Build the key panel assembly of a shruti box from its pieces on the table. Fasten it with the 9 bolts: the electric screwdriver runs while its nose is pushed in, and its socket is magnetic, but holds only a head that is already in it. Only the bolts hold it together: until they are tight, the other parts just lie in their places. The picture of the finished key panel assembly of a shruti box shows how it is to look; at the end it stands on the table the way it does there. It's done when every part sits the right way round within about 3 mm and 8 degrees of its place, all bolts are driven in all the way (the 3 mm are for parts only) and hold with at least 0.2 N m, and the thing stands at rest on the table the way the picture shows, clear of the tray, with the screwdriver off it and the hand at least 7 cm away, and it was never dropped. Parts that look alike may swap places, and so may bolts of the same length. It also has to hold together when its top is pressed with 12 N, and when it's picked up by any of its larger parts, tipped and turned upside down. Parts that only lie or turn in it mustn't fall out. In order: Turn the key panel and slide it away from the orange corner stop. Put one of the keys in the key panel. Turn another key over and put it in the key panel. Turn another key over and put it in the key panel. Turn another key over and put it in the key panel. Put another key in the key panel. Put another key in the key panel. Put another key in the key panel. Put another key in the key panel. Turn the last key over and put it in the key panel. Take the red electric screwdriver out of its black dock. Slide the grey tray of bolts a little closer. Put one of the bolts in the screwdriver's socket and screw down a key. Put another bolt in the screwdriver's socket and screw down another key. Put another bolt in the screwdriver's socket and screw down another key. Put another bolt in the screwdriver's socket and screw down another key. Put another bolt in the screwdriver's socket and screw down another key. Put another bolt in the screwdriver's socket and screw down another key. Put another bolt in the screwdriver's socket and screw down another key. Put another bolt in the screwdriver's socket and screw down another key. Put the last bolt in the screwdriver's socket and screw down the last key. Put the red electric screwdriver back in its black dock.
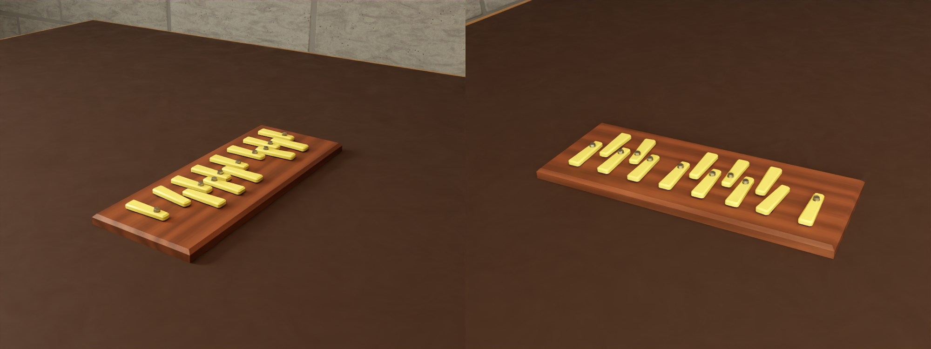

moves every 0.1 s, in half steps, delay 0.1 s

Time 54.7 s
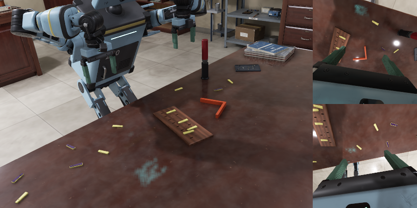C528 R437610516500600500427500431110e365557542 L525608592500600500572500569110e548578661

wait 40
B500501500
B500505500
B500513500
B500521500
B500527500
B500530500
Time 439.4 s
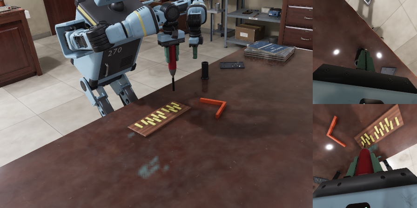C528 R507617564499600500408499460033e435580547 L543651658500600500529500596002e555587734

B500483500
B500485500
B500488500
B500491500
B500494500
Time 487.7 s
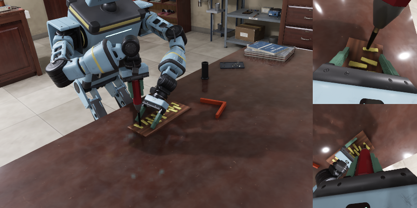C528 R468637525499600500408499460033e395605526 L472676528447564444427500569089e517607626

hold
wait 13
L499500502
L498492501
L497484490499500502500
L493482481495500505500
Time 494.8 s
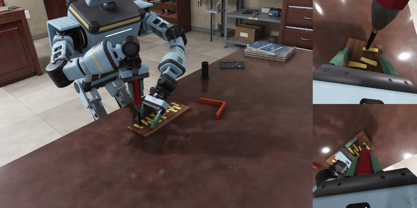C528 R468638525500600499408499460033e395605526 L471676528447563444427500569089e517608626

hold
R500506500
hold
hold
R498508501
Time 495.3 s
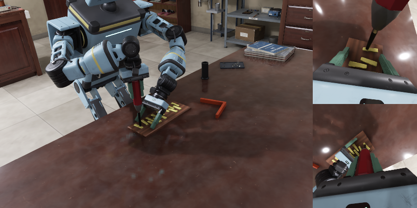C528 R468638525500600499408499460033e395605526 L471676528447563444427500569089e517608626

hold
hold
R500506500
hold
hold
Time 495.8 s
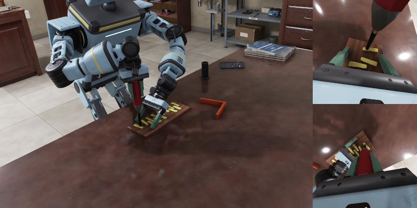C528 R468638525500600499408500460033e395605526 L471676528447563444427500569089e517608626

hold
hold
hold
hold
hold
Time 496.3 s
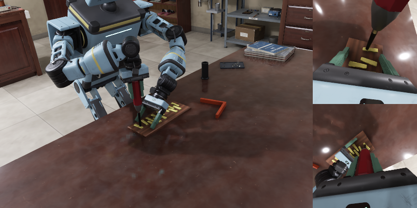C528 R468638525500600499408499460033e395605526 L471676528447563444427500569089e517608626

hold
hold
hold
hold
hold
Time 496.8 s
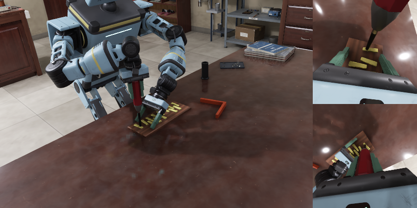C528 R468639525500600499408499460033e395605526 L471676528447563444427500569089e517608626

hold
R498504501
R498500501
R498496501e499490498
R499490502
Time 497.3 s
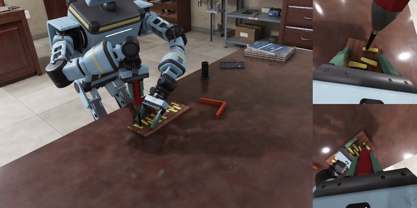C528 R468638525500600499408500460033e394605526 L471676528447563444427500569089e517608626

R499486502e499480498
R501482502
R499486502e499478498 L499506502
R496494501
R492496500e486484496
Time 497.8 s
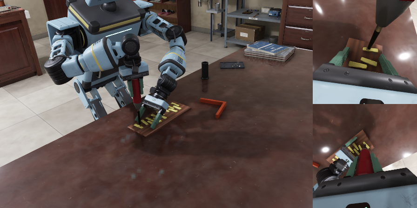C528 R468636525499600500408499460033e394601525 L471676528447563444427500569089e517608626

R486498502
R483496505e478486496
R481496505
R479498506e479488498
R479498506
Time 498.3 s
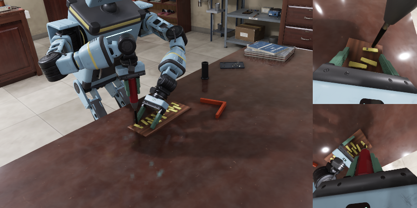C528 R464636526499600500408499460033e389598524 L471676528447563444427500569089e517608626

R483498505
R488506503
R494508502
R498510501
R500508500
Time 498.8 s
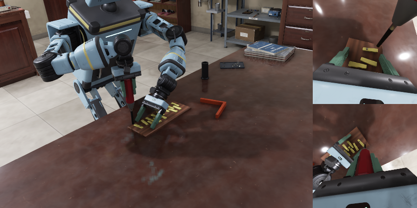C528 R460637527499600500408499460033e385598524 L471676528447563444427500569089e517608626

R500506500
R500506500
R500504500
R502502501
hold
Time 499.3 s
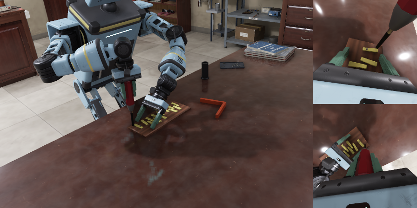C528 R460639527499600500408499460033e385599524 L471676528447563444427500569089e517608626

R503498503
R504496505
hold
hold
R502496501
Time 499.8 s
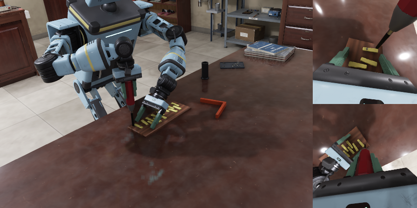C528 R460639528498600499408498460033e386598524 L471676528447563444427500569089e517608626

R502494499
R501490498
R501484498
R505482496
R513486494
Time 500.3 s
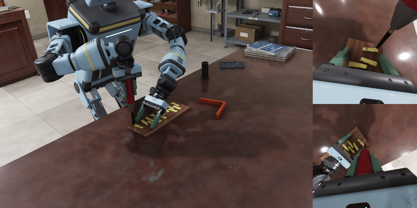C528 R461638528499600500408499460033e386598524 L471676528447563444427500569089e517608626

R523492492
R528496488
R528498490
R521498492
R513498496
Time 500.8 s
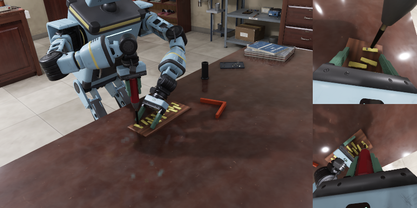C528 R467636526499600500408499460033e392597524 L471676528447563444427500569089e517608626

hold
R502498499
hold
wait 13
R502496499
hold
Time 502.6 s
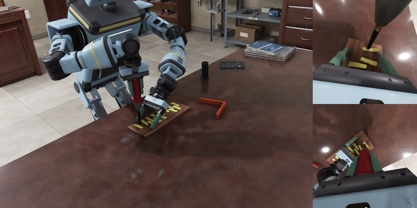C528 R468636525499600500408499460033e393597525 L471676528447563444427500569089e517608626

hold
R496498501
R490500503
R484500502
R482498503
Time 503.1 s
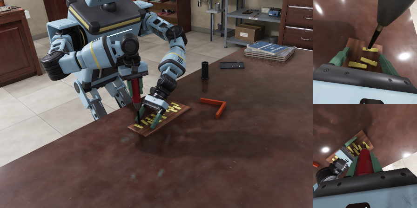C528 R467636525499600500408499460033e393597524 L471676528447563444427500569089e517608626

R481498505
R481498505
R481498505
R483500505
R487504504
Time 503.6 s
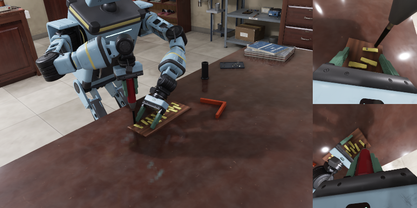C528 R462636527499600500408499460033e388597524 L471676528447563444427500569089e517608626

R492506502
R496508501
R500508500
R500506500
R500504500
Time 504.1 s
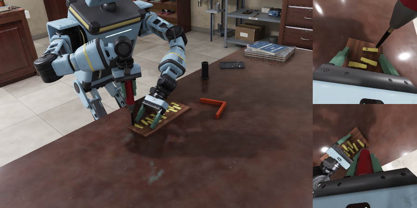C528 R460639527499600500408499460033e385599524 L471676528447563444427500569089e517608626

R500504500
hold
R502498501
R505498503
R505498505
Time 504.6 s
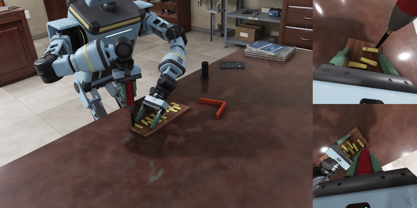C528 R460639527499600500408499460033e385599524 L471676528447563444427500569089e517608626

hold
hold
R501496502
R501494502
R500490500
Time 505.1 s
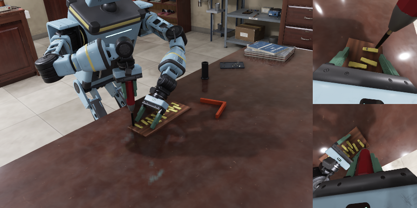C528 R461639528498600499408498460033e386599524 L471676528447563444427500569089e517608626

R502484499
R506480498
R513486494
R521492492
R526496489
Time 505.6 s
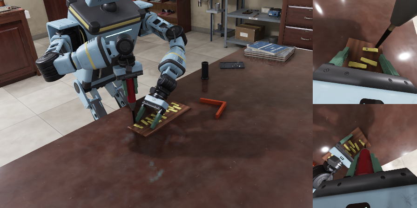C528 R463636527499600500408499460033e387598524 L471676528447563444427500569089e517608626

R528496488
R522496490
R515498494
R508498498
hold
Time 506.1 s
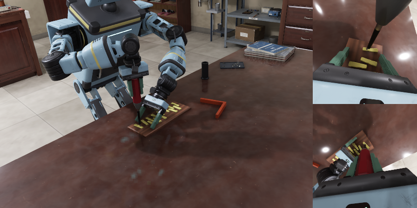C528 R468636525499600500408499460033e393597525 L471676528447563444427500569089e517608626

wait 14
R502498499
hold
R498498501
R494498502
R488498503
R485498504
